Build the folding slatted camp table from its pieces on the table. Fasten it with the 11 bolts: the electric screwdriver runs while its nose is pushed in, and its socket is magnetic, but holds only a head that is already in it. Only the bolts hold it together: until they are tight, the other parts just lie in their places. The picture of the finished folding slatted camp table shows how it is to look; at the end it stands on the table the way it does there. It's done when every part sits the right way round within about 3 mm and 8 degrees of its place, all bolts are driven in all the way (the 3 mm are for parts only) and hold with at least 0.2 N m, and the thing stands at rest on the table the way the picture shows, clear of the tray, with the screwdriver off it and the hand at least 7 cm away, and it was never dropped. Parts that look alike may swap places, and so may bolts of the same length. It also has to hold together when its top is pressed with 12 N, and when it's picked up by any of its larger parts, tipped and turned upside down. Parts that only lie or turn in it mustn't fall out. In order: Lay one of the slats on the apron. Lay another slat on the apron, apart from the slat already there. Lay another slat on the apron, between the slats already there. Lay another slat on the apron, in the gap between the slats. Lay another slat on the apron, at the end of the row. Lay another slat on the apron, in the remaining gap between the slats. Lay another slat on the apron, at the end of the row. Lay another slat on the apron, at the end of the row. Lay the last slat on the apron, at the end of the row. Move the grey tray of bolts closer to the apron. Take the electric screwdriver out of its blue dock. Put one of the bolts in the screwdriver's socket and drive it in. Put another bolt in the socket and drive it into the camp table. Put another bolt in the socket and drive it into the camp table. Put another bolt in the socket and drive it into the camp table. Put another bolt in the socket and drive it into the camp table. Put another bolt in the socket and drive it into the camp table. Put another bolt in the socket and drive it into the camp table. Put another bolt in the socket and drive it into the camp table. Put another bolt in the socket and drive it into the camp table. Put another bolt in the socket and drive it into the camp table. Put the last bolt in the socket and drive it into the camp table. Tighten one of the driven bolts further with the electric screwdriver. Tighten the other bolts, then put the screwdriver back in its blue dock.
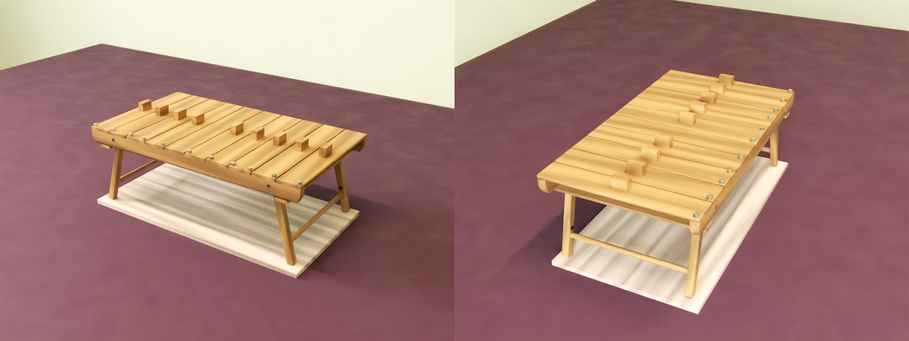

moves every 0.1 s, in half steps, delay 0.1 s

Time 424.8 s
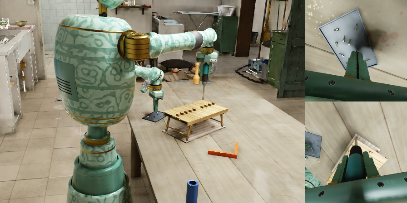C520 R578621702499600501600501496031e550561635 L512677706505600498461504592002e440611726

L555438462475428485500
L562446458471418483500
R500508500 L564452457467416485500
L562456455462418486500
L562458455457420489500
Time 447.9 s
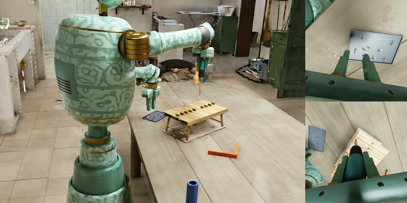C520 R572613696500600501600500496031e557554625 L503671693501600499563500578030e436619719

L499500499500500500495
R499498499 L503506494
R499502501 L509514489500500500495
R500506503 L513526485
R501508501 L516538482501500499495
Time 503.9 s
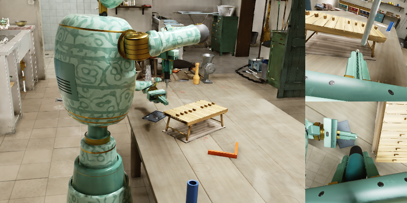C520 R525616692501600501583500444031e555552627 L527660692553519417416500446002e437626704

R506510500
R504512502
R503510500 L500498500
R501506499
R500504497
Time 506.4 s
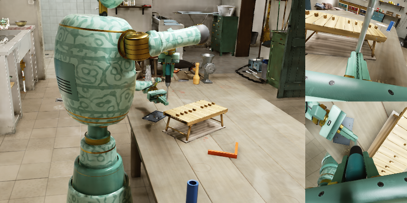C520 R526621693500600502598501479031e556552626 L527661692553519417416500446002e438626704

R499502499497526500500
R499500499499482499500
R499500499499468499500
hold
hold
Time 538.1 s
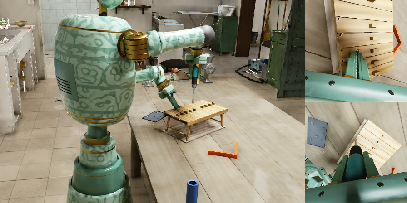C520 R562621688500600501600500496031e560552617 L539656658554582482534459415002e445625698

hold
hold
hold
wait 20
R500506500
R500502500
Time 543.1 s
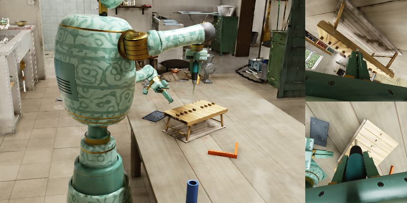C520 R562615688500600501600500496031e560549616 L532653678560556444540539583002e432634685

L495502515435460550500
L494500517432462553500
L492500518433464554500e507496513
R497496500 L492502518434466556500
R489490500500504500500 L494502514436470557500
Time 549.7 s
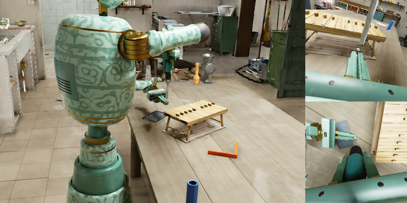C520 R526616691500600501583500444031e556551626 L527660692552520417416500446002e439627702

R500512506
R499508501
R500502500500494500500
R500502500500480500500
R501502501500462500500
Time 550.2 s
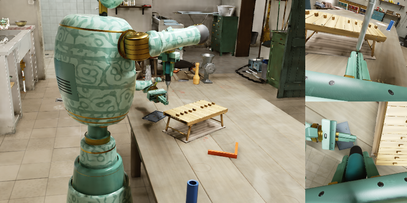C520 R526619693501600501585500447031e555552627 L527660692552521417416500446002e439627702

R499504501500438500500 L500496500
R499504501500422500500
R497504497501416499500
R497504494500416500500
R499502493500416500500
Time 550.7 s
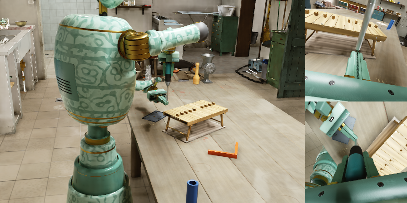C520 R526619693500600502599500516031e555550627 L527661692552521417416500446002e439627702

R500504494500418500500
R501504499500418500500
R501502501500434500500
R499502501499480499500
R499502501500526500500
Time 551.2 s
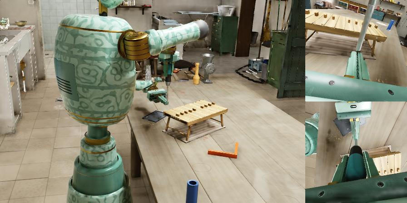C520 R526620693498600501574501568031e554548627 L527660692552521417416500446002e439627702

R497502500500560500500
R496504498500580500500
R496504498501586499500
R497502497501586501500
R499502499501586501500
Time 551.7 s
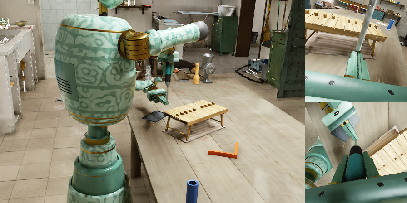C520 R526620693500600501599500514031e554549628 L527660692552521417416500446002e439627702

R499504499501580501500
R497504500500566500500
R497502500500540500500
R499502499500494500500
R499502499501468501500
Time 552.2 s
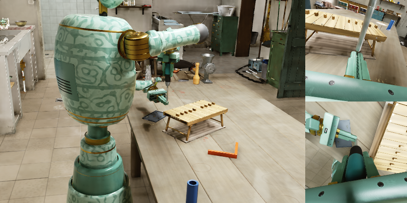C520 R526620693501600501593500462031e555552628 L527660692552521417416500446002e439627702

R499502499501476501500
R499502499
hold
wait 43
R499502499500498500500
R499502501500476500500
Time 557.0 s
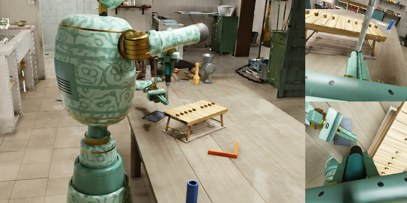C520 R526620693500600502597500476031e555551627 L527660692552521417416500446002e439627702

R499504501500458500500
R499504499500494500500
R499504499501542501500
R500504497501516501500
R501504499501464501500
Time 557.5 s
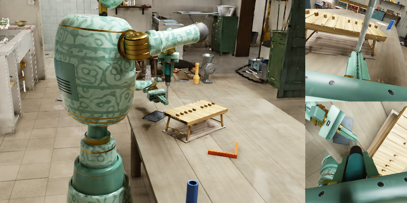C520 R526620693500600501598500479031e555551628 L527660692552521417416500446002e439627702

R500504500500488500500
R500504500500538500500
R500504500501514499500
R501504499501464499500
R499504499501488499500
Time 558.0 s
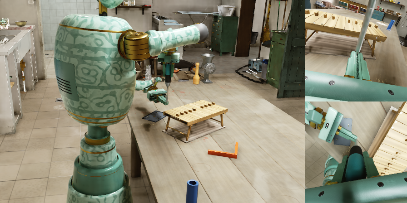C520 R526621693500600501598500480031e555551627 L527660692552521417416500446002e439627702

R499504499500538500500
R500504500500522500500
R500502500500476500500
R499502499501484499500
R499502499501518499500 L499496499
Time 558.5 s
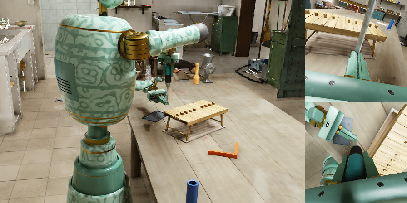C520 R526621693500600501599500486031e554551628 L527660692552521417416500446002e439627702

R500502500501526501500
hold
R500502500501504499500
R497502500
hold
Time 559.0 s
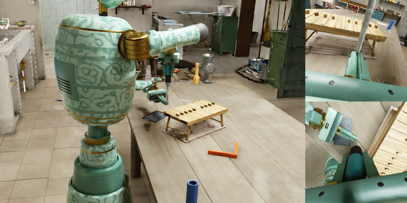C520 R526621693500600501597500476031e555551628 L527660692552521417416500446002e439627702

hold
hold
hold
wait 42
R500502500501480501500
R499502501501450501500
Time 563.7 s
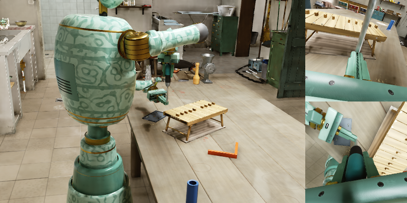C520 R526621693500600501597500478031e554551628 L527660692552521417416500446002e439627702

R499502501503482500500
R497504500503546500500
R499504499503536500500
R500504500501476501500
R500502500501472501500
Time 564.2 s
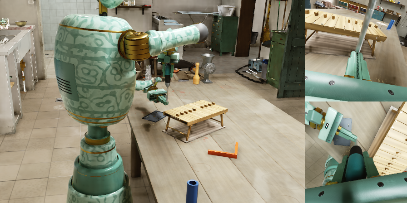C520 R526621693500600501598500480031e554551628 L527660692552521417416500446002e439627702

R499502501503514500500
R499502501503530500500
R500502500503518500500
hold
hold
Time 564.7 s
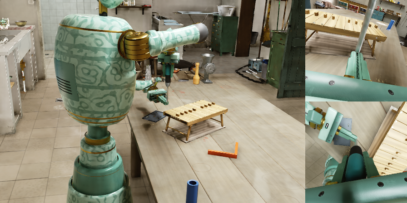C520 R526621693500600501597500476031e554551628 L527660692552521417416500446002e439627702

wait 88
R499500499
L499496499499500499514
R499500499 L499496499499500499513
L499500499
hold
R499496499
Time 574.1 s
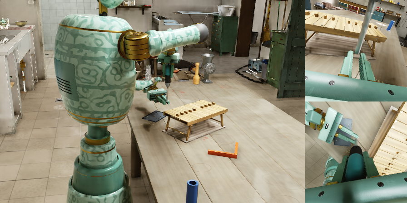C520 R526621693500600502597500476031e555551627 L527660692553520417416500446015e439627702

R499490499
R499484499
R500478500
R501476499
R501482499
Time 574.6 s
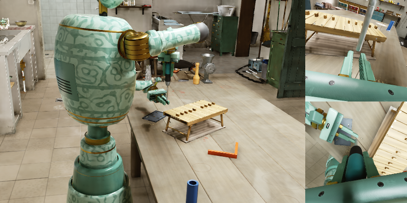C520 R526618693500600502597500475031e555549627 L527660692553520417416500446015e439627702

hold
hold
hold
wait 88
R502494496 L499498501
R505486487500502500500 L497496506503500497500
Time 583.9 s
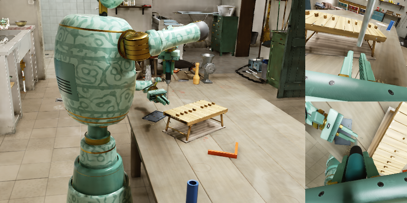C520 R527617693500600502597500475031e555549626 L527660692553520417416500446015e439627702

R516478474500504500500 L496496507512502492500
R534470460500508500500 L496498504522506485500
R547466445500512500500 L499500501535512476505e497504491
R556468434499514501500 L502504496546516468500
R563474427497516500500 L502506493552520465500
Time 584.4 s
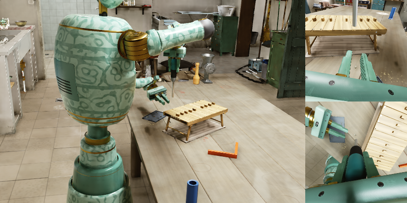C520 R537610681500600502595501467031e561545613 L526660693551532420414527457020e438628701

R566480424499516499500 L503504492554524464500
R568484423500516500500 L503506492554526464500
R571486420500516500500 L503508492554530464500
R569488419499516499500 L503510492551532466500
R566490419499516499500 L504510493551536469500
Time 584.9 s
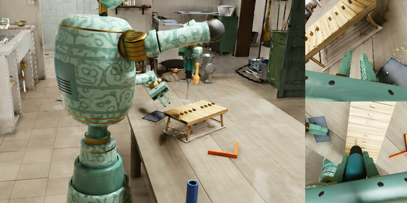C520 R554606663500600502589501455031e565543593 L527662691546553428423563497020e437629699

R562498423500516500500 L502508493551538469505
R557506433500514500500 L502508493549540470500e509498492
R548508446499510499500 L502508493549542473500
R532508464497506500500 L503508492546546476500
R516504482497504500500 L500508494545548477500
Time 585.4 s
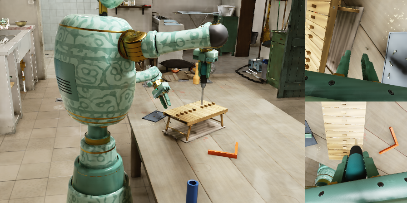C520 R569607646501600502583501445031e564546574 L528665689538572442451569554025e439628698

R506500495 L499508496543550479500
L500508494543552482500
L502508493542554483500
L503506494539554486504
L502506496539556489500
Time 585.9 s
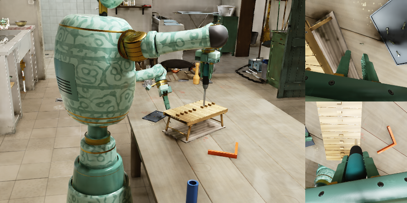C520 R571608644501600501583500444031e564546572 L528668688527587458498544590025e442626699

L502506496538558491500
L502506496536560494500
L502506496533560497500
L502506496533562500500
L502506496530560502500
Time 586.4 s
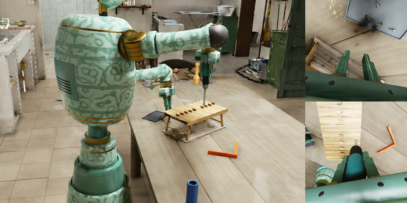C520 R571608644501600501583500444031e564546572 L529670687514597478550512586029e449622701

L502506496525554504500
L501506499520544503500
L501506499514528503500
L499504499507516502500
hold
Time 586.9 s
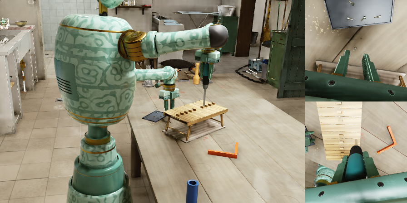C520 R571608645501600501583500444031e564546572 L529672686505600493580500560029e455617699

hold
hold
hold
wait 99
L500502497500500500495
L504510493500498500500
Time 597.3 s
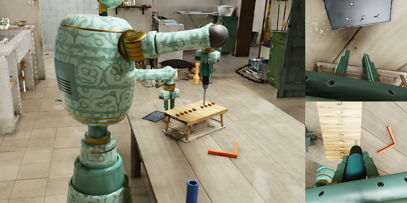C520 R570608645501600501583500444031e564546572 L529672686505600493581500559024e456617699

L507520488500496500495
L509532480501496499500
L509538480501496499495
L506536483500496500500
L503530492500498500496
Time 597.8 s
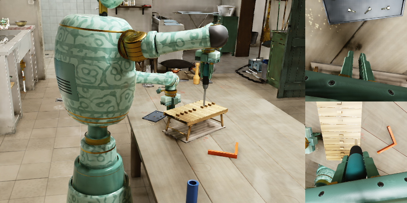C520 R571608644501600501583500444031e564546572 L532680682505600494579500561014e458617695

L502520496
L499512499
hold
hold
hold
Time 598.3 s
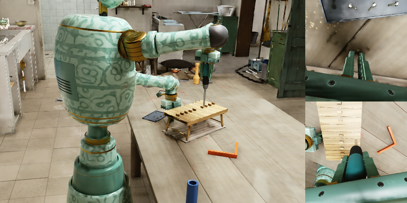C520 R570608644501600501583500444031e564546572 L532684682505600494579500562010e459616693

L500500500500500500503
L500500500500500500503
hold
L499498499500500500496
hold
hold
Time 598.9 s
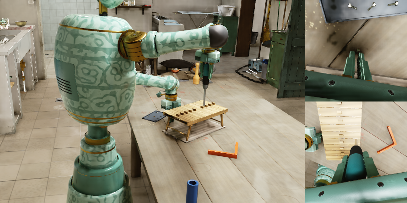C520 R571608644501600501583500444031e564546572 L532684682505600494579500562008e459616693

hold
L499498501
L500500503
L500504503
L500508500
L499508499
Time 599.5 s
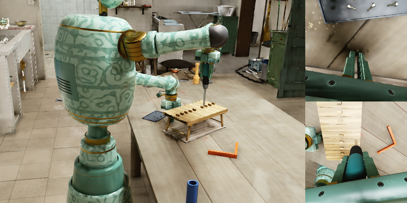C520 R571608644501600501583500444031e564546572 L532685682505600494579500562008e459616693

L499508501
L499504501
hold
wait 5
L500500500500500500497
hold
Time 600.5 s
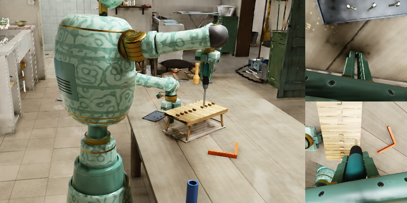C520 R570608644501600501583500444031e564546572 L532686682505600494579500562008e460616693

hold
R500498500 L500500500500500500497
hold
hold
L499500499499500499505
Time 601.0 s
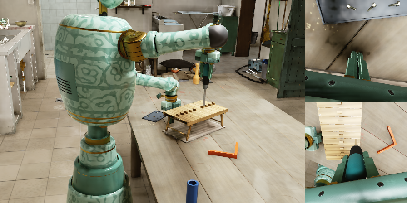C520 R571608644501600501583500444031e564546572 L532686682504600494579500562002e460616693

hold
hold
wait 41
L499496501
L497492503
L497480506499494499500
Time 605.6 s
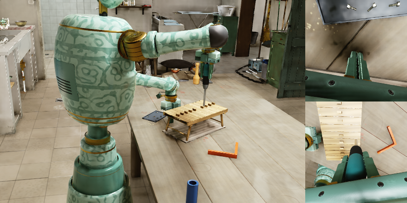C520 R571608644501600501583500444031e564546572 L532685682505600493579500562002e459616693

L494470508496486498500
R493492504 L494462508487468498500
R484486512 L497458506476448498500
R471484530 L497460506466430499500
R455484548 L497468503459420500500
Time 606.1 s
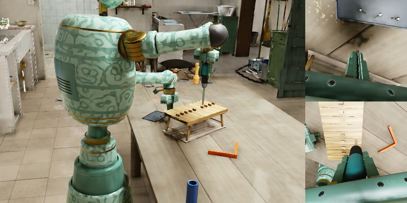C520 R569606646501600501583500444031e564545573 L531676684511598483557508582002e455619697

R441488560 L497474503455416504500
R434496567503500500500 L497476506452414510500
R431502570503500500500 L496478504449418515500
R430506571 L497480503446422518500
R431510576 L496482504443426524500
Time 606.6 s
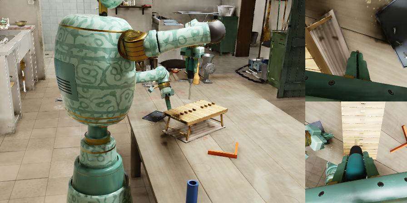C520 R552606663501600501583500444031e565544589 L531670684528586457484549586002e445625697

R431514578 L494484505440428529500
R432518577 L496484507438434533500
R430522577 L496484507435436536500
R435524569 L494482508435442539500
R444526560 L493484510431446543500e493504496
